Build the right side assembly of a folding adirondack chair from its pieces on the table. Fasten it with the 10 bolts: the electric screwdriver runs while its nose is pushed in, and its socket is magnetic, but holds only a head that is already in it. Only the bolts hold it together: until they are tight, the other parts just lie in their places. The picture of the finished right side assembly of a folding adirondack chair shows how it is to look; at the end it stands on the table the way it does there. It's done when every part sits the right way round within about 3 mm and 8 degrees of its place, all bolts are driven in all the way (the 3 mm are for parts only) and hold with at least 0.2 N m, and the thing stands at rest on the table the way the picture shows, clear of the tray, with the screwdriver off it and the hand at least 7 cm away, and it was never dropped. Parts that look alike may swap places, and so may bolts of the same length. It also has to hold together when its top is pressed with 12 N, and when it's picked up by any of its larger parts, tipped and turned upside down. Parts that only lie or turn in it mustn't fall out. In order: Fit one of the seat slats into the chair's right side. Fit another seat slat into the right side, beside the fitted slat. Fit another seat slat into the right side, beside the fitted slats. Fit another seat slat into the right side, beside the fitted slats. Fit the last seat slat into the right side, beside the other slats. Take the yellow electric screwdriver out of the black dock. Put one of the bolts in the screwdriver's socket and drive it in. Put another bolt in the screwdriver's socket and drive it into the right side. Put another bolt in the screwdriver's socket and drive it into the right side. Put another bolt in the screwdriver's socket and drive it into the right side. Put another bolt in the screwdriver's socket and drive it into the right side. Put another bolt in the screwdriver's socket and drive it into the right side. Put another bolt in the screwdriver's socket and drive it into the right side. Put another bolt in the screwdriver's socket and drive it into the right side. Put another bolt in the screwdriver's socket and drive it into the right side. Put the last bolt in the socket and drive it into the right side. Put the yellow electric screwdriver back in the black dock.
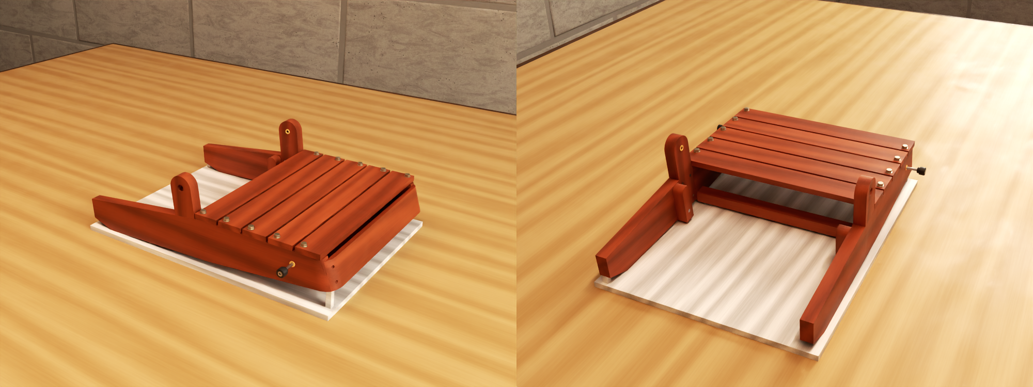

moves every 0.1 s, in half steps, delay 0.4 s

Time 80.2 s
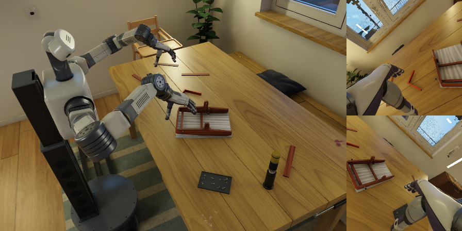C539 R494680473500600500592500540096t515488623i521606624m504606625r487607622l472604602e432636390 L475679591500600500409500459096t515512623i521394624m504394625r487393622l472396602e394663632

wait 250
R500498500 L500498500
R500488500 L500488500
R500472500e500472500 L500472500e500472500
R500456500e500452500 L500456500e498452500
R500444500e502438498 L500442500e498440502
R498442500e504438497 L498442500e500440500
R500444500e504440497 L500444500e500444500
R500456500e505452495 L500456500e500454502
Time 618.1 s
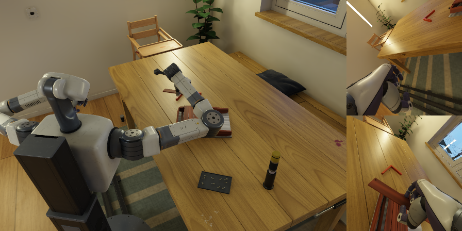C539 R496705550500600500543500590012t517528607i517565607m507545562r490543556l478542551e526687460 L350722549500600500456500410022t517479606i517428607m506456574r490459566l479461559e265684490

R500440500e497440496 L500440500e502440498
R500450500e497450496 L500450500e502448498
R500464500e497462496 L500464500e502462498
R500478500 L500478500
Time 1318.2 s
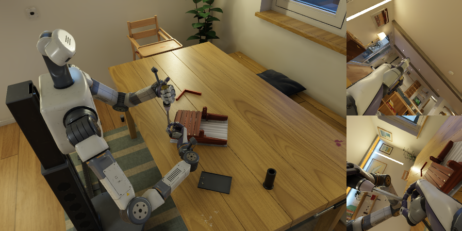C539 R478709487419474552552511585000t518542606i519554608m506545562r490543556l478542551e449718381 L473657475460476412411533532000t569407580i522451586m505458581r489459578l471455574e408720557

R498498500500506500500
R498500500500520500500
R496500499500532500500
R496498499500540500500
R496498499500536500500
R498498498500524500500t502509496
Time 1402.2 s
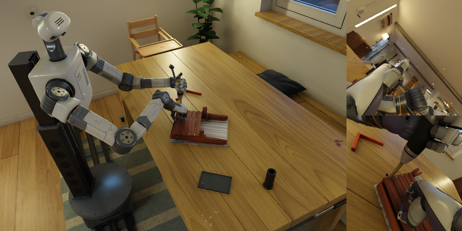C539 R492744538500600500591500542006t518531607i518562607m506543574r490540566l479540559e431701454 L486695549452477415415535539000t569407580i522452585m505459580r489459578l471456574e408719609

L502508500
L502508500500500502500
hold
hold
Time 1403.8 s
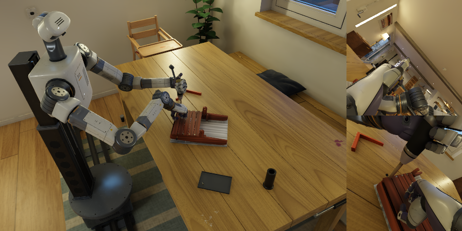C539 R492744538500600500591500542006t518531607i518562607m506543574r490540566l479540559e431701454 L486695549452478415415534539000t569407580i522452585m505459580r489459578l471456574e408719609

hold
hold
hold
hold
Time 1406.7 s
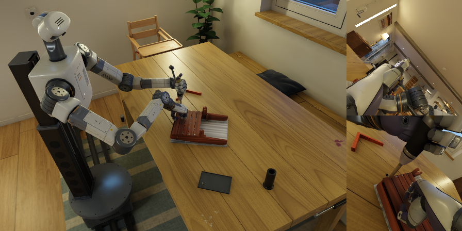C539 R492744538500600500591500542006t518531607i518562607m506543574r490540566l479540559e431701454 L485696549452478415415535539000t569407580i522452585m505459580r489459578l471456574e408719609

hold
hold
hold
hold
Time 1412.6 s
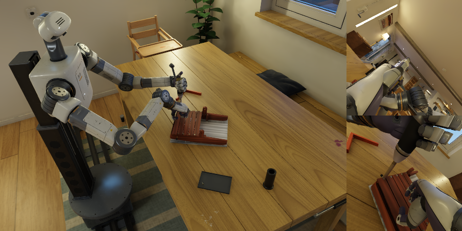C539 R493739535501600501593499536019t517523608i517571608m506544574r490540566l479540559e431700452 L486692550452477415414534539000t569407580i522452585m505459579r489459578l471456574e408719610

R512492415504540497500 L455446483500496500500e472512527
R510496415502540498500 L441440475502494500500
R512496415502540498500 L430434467502494500500
R512498417502540500500 L423432464500494498500
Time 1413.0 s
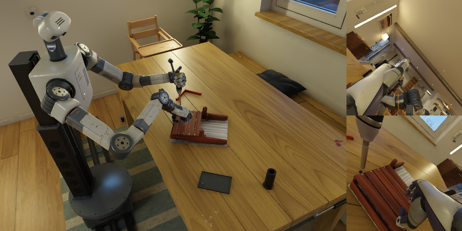C539 R496735520501600502599498513021t516522607i517572608m506544574r490540566l479540559e429699445 L484683549453476415414533538000t569407580i522452585m505459579r489459578l471456574e408718611

R514502416504540499500e485496470 L421434467500494498500
R514504416504540499500 L426438470500494500500
R514504416502538498500 L437448476
R512506415502540498500 L450460482500496500500e491490528
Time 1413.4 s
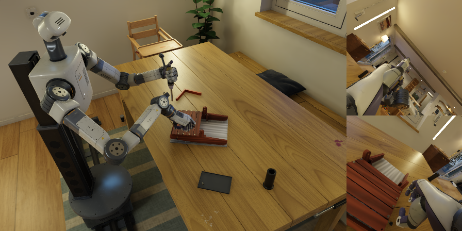C539 R498734503504600504599497485021t516521607i517572608m506544574r490540566l479540559e425699438 L473671543456477413413533536000t569407580i522452585m505459579r489459578l471456574e401721617

R512506415502540500500 L467472487
R512508415502540500500 L480484491
R513508419502538498500 L491492495
R513512419504540497500
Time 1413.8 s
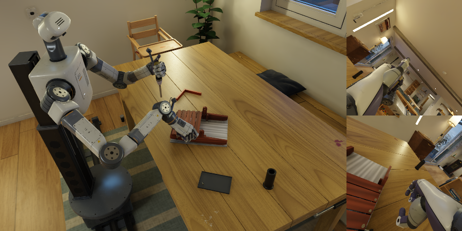C539 R501735487506600505591497459021t516521607i517572608m506544574r490540566l479540559e421699432 L459660538459476412411533532000t569407580i522452585m505459579r489459578l471456574e396722622

R513512419504540499500e494494487
R513514419504540499500 L500498500502500498500
R515516418502540498500
R515520418502540498500
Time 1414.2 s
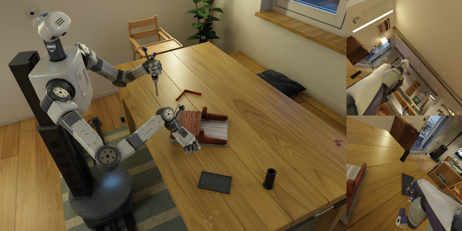C539 R504736470508599505577497436021t516521607i517572608m506544574r490540566l479540559e418699428 L455657536460476411411533531000t569407580i522452585m505459579r489459578l471456574e395721625

R515522418502538498500
R513522423502536500500
R509520434502532500500
R508516450502526498500
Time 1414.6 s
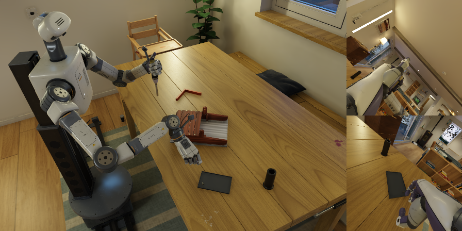C539 R507740453511599506556499417021t516521607i517572607m506544574r490540566l479540559e417698426 L456657536460477411411534531000t569407580i522452585m505459579r489459578l471456574e396721625

R505512469500516498500
R503508483500508500500
R501504494500504500500
R502500498
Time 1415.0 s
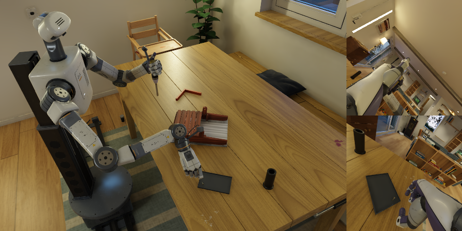C539 R509744439512599505535500406021t516521607i517572607m506544574r490540566l479540559e417699427 L456657536460477411411534531000t569407580i522452585m505459579r489459578l471456574e396721625

hold
hold
hold
hold
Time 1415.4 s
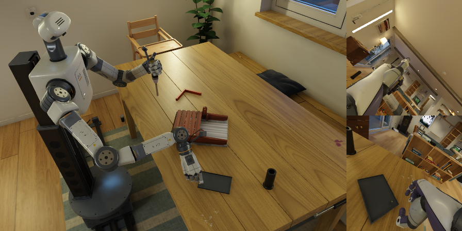C539 R510745436513599504529500404021t516521607i517572607m506544574r490540566l479540559e418699428 L456657536460477411411534531000t569407580i522452585m505459579r489459578l471456574e396721625

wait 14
R500502500t501505500i500495500
R500508502
R502518502500502500500i501495500e503500506
R507532503500504500500i500495500
R511542502500506500500t500501500i500495500
R509546505t500502500i500495500
R509540503500504500500t500503500i500495500
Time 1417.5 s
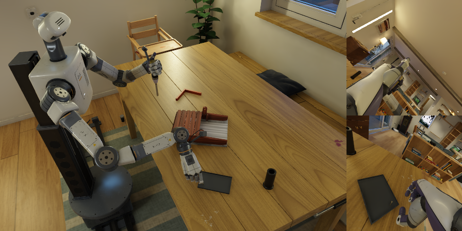C539 R510746436513599504529500404016t517525607i517569608m506544574r490540566l479540559e418699428 L456657536460477411411534531000t569407580i522452585m505459579r489459578l471456574e396721625

R505530503t500504500i500495500
R502520502t501504500i501495500
R500516500t501504500i501495500
R500512500t500503500i500495500
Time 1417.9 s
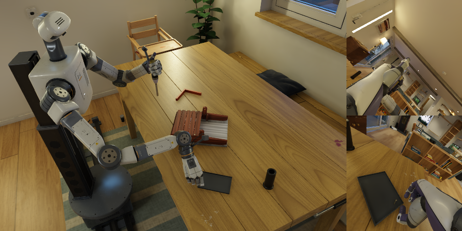C539 R512753436513599504526500403011t517527607i518563608m506544574r490540566l479540559e419701432 L456657536460477411411534531000t569407580i522452585m505459579r489459578l471456574e396721625

R498508500t500503500i501495500
R498506500t500503500i501495500
R500504500t500504500
R504502501t500504500
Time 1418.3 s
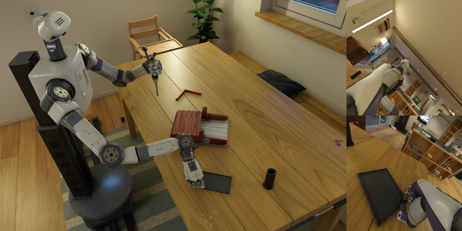C539 R513758436513599504525500403004t518532607i519558608m506544574r490540566l479540559e420702434 L456657536460477411411534531000t569407580i522452585m505459579r489459578l471456574e396721625

R504502501t500504500
R504502501t500504500
R504502501t500505499
R506504501t500501499i500498499
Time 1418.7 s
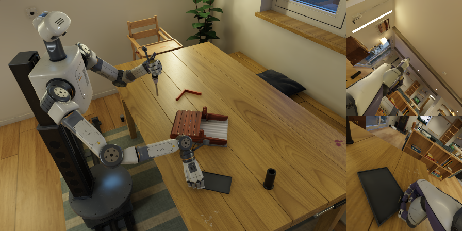C539 R512760437513599504525500403000t518536607i520552608m506544574r490540566l479540559e420703435 L456657536460477411411534531000t569407580i522452585m505459579r489459578l471456574e396721625

Rt500503498i500496498m500500499r500500499 L500500500
R504502501t501505496i501494496m500500497r500500497l500500497
R504498501t501506496i501493496
R506498501i501494496m500500497r500500497
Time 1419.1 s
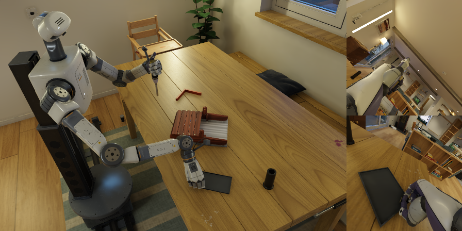C539 R513760437513599504525500403000t517540607i520552608m506544574r490540566l479540559e421703436 L455657536460477411411534531000t569407580i522452585m505459579r489459578l471456574e396721625

R508498501m500500497r500500497l501501498
R509500503t501506497m500500497l501501498
R509500503m500500497r500500497l500501498
R509502503m500500497r500500497l500500498
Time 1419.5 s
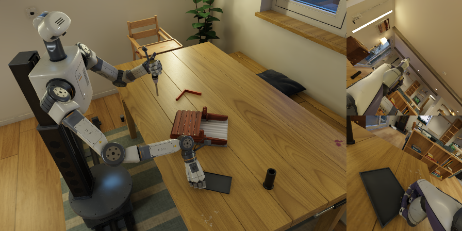C539 R514761437513599504525500403000t517540606i520550607m506544572r490540563l479540557e422703437 L456657536460477411411534531000t569407580i522452585m505459579r489459578l471456574e395721625

R509500503m500500497l500500498
R507500503m500500497r500501497l500501498
R506498501m500500497l500501498
R504496499m500501498
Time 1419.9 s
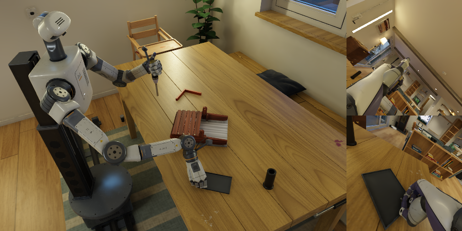C539 R516760437513599504525500403000t517540606i519550607m506544568r490540560l479541554e423702439 L456657536460477411411534531000t569407580i522452585m505459579r489459578l471456574e395721625

R502490500m500501498r499501499
R498480500t501505497i501496497m500501499
R496468499t500498499i499504499m500500502r500500502l500499501
R493458497t500489501i498515501m500499505r500499506l501499503
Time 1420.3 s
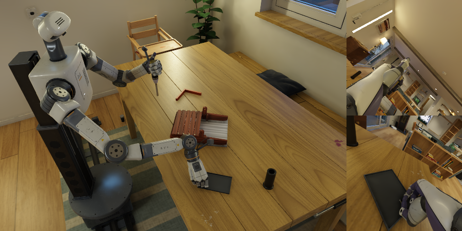C539 R518761438513599504525500403000t517540606i519550607m506544564r490541557l479541552e424702440 L456657536460477411411534531000t569407580i522452585m505459579r489459578l471456574e395721625

R491450497t499483502i498520501m500499507l501498507e495484472
R489450498t499485502i498517501
R492460499t500490501m500500506r500500502
R496474501500500500500t500496499m500500505r500500502l500500502
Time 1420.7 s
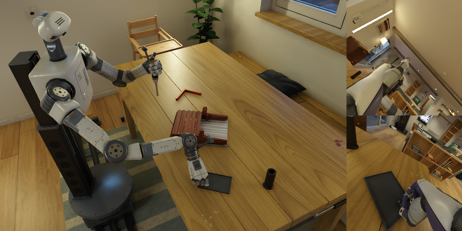C539 R518757438513599504525500403000t517540606i519551607m506545563r490542557l478541551e424701439 L456657536460477411411534531000t569407580i522452585m505459579r489459578l471456574e395721625

R498488500r500500502l500500502
Rr500500502
Rr500500502
hold
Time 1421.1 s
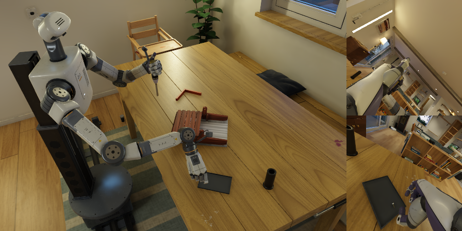C539 R516748437513599504525500403019t517523607i517571608m506544571r490541563l479539558e423698434 L456657536460477411411534531000t569407580i522452585m505459579r489459578l471456574e396721625

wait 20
R500498502500504498500
R501498504499512496500
R501498506501520494500
R500500510501526494500
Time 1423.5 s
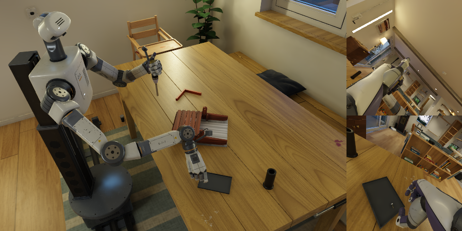C539 R516746437513599504525500403021t517522606i517572608m506544574r490541566l479539560e423698434 L456657536460477411411534531000t569407580i522452585m505459579r489459578l471456574e396721625

R500502510501530494500
R500502510501528494500
R501502506501520496500
R501500504500512498500
